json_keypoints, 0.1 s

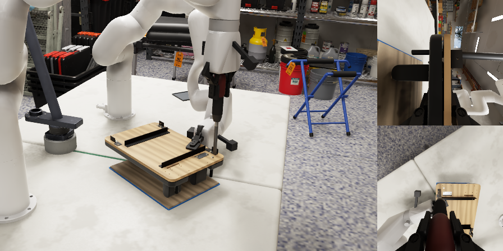R 510 -33 285, 3 -7 -100, -50 -86 5, 34. L 448 -19 83, -13 -99 -2, -1 -2 100, 24. Camera 670 -1010 610, -22 89 -40, 96 26 5
{"right": {"points": [506.5, -24.6, 404.8, 523.7, -10.3, 283.9, 496.6, -56.4, 286.4]}, "left": {"points": [463.4, 99.8, 84.9, 447.9, -19.6, 104.7, 448.3, -18.8, 60.5]}}

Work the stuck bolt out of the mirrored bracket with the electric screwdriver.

{"right": {"points": [504.1, -25.0, 402.7, 512.3, -24.4, 282.6, 503.6, -43.7, 283.7]}, "left": {"points": [460.2, 96.6, 83.1, 444.2, -22.7, 86.8, 444.4, -21.6, 66.6]}}
